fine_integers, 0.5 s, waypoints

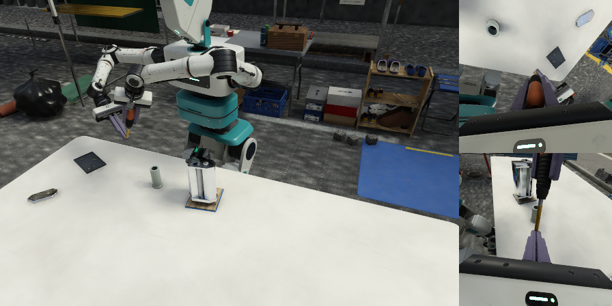R 394 -189 161, 18 78 -60, 97 -23 0, 2. L 411 -111 276, -11 -50 -86, 70 -65 29, 29. Base. Camera 1114 838 887, -68 -45 -58, -54 84 -2
39413,-18922,16121,-18839,-14959,-9364,170,41090,-11098,27552,24755,9807,-4093,2939,0,0,0

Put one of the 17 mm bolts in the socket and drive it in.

39399,-18829,16240,-18798,-14923,-9410,49,41092,-11275,27520,22443,15479,-5429,1939,-18,1,1
